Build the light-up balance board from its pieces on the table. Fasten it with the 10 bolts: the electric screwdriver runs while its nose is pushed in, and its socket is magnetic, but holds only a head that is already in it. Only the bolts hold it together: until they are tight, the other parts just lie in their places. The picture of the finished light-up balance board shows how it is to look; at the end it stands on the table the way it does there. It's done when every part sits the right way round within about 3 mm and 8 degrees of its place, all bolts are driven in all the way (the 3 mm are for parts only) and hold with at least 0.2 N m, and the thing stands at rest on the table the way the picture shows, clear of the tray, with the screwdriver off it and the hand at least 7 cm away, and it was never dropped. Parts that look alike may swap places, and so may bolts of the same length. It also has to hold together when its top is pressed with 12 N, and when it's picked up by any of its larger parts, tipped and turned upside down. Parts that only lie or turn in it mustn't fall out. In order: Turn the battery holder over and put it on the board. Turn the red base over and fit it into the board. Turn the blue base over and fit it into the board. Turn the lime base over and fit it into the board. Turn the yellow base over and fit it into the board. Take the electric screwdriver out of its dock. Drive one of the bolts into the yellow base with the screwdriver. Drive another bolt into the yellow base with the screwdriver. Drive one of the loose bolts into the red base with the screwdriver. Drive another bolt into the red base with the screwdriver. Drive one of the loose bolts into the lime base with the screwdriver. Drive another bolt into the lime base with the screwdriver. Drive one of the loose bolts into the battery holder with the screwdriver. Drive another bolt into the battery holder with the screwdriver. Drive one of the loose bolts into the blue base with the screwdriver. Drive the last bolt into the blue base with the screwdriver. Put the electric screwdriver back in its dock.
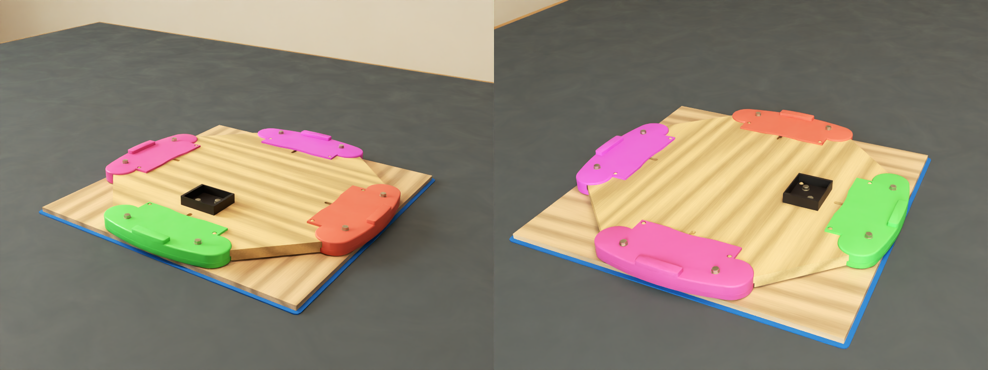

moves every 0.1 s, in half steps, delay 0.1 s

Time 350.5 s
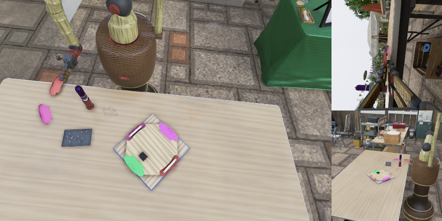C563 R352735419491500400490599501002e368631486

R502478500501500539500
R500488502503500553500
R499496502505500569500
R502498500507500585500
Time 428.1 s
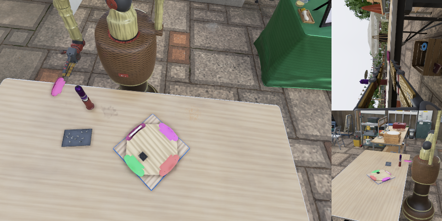C563 R354737433491500400492600500024e374634496

R503500489
hold
hold
hold
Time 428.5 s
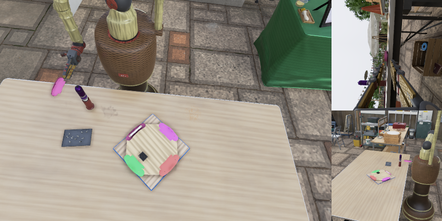C563 R355738430491500400493600500024e374635494

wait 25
R500496494
R498496484
R498498474
R500500465
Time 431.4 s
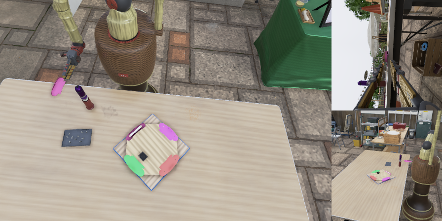C563 R354738429491500400493600500024e373634493

R501498461
R499498463
R498498474
R500498484
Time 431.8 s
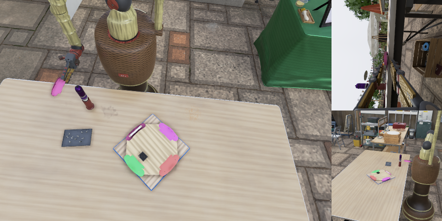C563 R354738422491500400493600501024e371635487

hold
hold
R500496502500500502476
hold
